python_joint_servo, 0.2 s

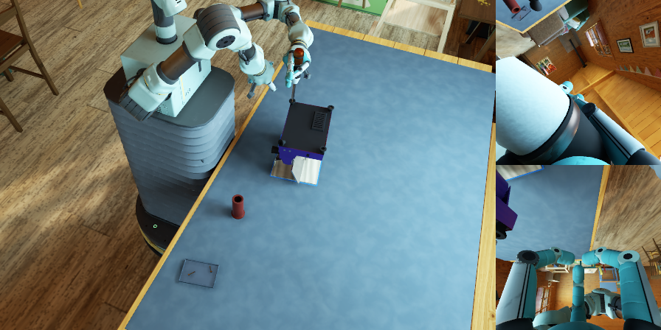R joints 142 -12 -127 122 14 -3 64, 306 192 994, 3 58 -82, -84 45 29, 13, tips 0 -15 132, 13 8 132, -13 8 132. L joints 69 66 -65 127 -38 23 23, 434 90 1126, 23 -97 -1, 97 23 1, 23, tips 0 -20 140, 13 -13 155, -18 -9 156. Torso joints 317. Base. Camera 718 -947 2034, -24 57 -79, 92 40 1
right.servo_j([2.473, -0.201, -2.218, 2.121, 0.243, -0.045, 1.121])
right.gripper.move(0.013)
right.move_thumb(0.000, -0.015, 0.132)
right.move_index(0.013, 0.008, 0.132)
right.move_middle(-0.013, 0.008, 0.132)
left.servo_j([1.197, 1.144, -1.140, 2.212, -0.669, 0.407, 0.400])
left.gripper.move(0.023)
left.move_thumb(0.000, -0.020, 0.140)
left.move_index(0.013, -0.013, 0.155)
left.move_middle(-0.018, -0.009, 0.156)
torso.move(0.317)
base.move(0.000, 0.000, 0.000)

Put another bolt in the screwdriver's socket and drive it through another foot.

right.gripper.move(0.014)
left.servo_j([1.213, 1.137, -1.159, 2.211, -0.686, 0.401, 0.412])
left.gripper.move(0.027)
left.move_thumb(0.008, -0.035, 0.128)
left.move_index(0.012, -0.003, 0.154)
left.move_middle(-0.016, 0.000, 0.155)
